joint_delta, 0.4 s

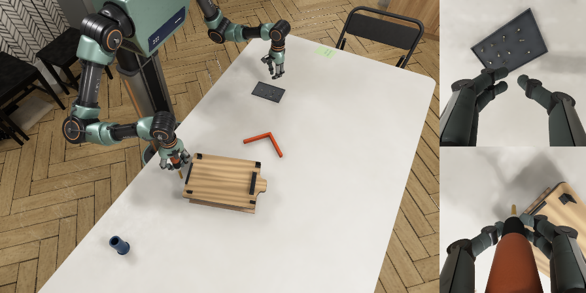R joints -6 45 123 48 -107 -40, 367 -361 160, 0 0 -100, 43 90 0, 19, tips 0 -18 145, 12 17 146, -12 17 146. L joints 10 14 103 15 -113 -26, 457 306 106, -1 0 -100, -87 50 1, 12, tips 0 15 146, 12 -14 147, -12 -14 147. Torso joints 757. Base. Camera 828 -720 1088, -32 45 -83, 86 52 -5

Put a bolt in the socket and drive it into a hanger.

R507511507515494511485t500532483i500474488m500474486 L504502507504487503501t500500500i500500500m500501500 T493 B500500500
